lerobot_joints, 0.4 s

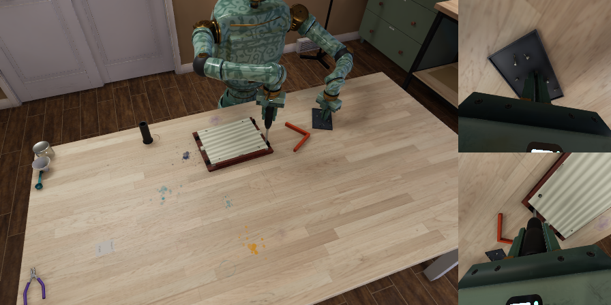R joints 108 21 -87 75 -127 118 45, 600 -113 176, 0 -1 -100, -51 -86 0, 33. L joints 68 40 -58 98 107 -123 22, 532 230 17, 0 0 -100, 93 37 0, 5. Torso joints 213. Base. Camera 1466 -570 1030, -64 20 -74, 32 95 -1
{"right_j1.pos": 108.3, "right_j2.pos": 21.1, "right_j3.pos": -86.8, "right_j4.pos": 74.9, "right_j5.pos": -127.3, "right_j6.pos": 117.8, "right_j7.pos": 44.9, "right_grip.pos": 30, "left_j1.pos": 67.5, "left_j2.pos": 40.4, "left_j3.pos": -58.1, "left_j4.pos": 98.0, "left_j5.pos": 106.7, "left_j6.pos": -123.3, "left_j7.pos": 22.4, "left_grip.pos": 5, "t1.pos": 213.2, "forward.pos": 0.0, "left.pos": 0.0, "turn_left.pos": 0.0}

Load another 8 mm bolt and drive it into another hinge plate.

{"right_j1.pos": 108.1, "right_j2.pos": 20.9, "right_j3.pos": -86.9, "right_j4.pos": 74.4, "right_j5.pos": -127.2, "right_j6.pos": 117.7, "right_j7.pos": 44.7, "right_grip.pos": 0, "left_j1.pos": 67.1, "left_j2.pos": 40.4, "left_j3.pos": -57.9, "left_j4.pos": 97.8, "left_j5.pos": 106.2, "left_j6.pos": -122.9, "left_j7.pos": 21.9, "left_grip.pos": 7, "t1.pos": 213.2, "forward.pos": 0.2, "left.pos": 0.1, "turn_left.pos": 0.0}
